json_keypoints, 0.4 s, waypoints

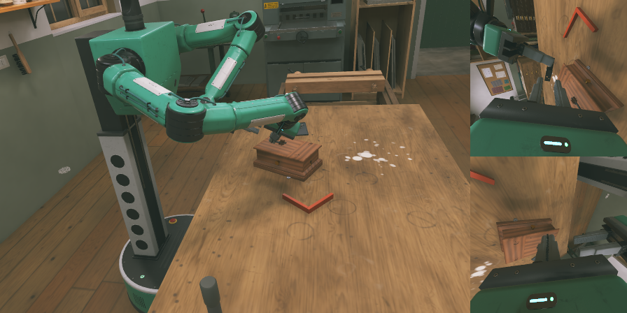R 571 -131 216, -40 47 -78, -89 -3 45, 3. L 509 -100 248, 90 3 -44, -43 23 -87, 24. Base. Camera 738 -1306 801, -23 85 -48, 97 21 -10
{"right": {"points": [619.6, -188.3, 309.6, 581.2, -131.0, 210.7, 560.9, -131.6, 220.9]}, "left": {"points": [401.6, -103.5, 300.5, 499.8, -95.3, 228.6, 518.9, -105.6, 267.1]}, "base": [0.0, 0.0, 0.000]}

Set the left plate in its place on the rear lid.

{"right": {"points": [618.8, -188.5, 309.6, 579.3, -131.2, 211.4, 561.4, -131.7, 220.3]}, "left": {"points": [406.6, -103.3, 297.2, 505.0, -96.1, 225.8, 523.4, -105.7, 262.7]}}
